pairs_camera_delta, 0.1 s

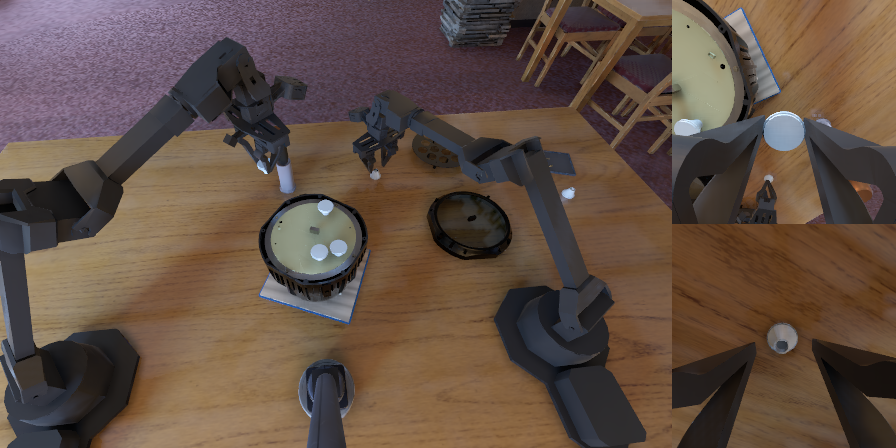R 115 -166 884, 0 59 81, -81 48 -34, 46. L -140 -120 609, 3 59 81, -70 -56 44, 31. Head -6 54. Camera 659, 0 -59 -81

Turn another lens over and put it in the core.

R: position x=+0 y=+0 z=+0 rotation rx=+0.1 ry=-0.1 rz=+0.0 | L: position x=+36 y=+22 z=-15 rotation rx=+0.0 ry=+2.9 rz=+4.1 grip=-2
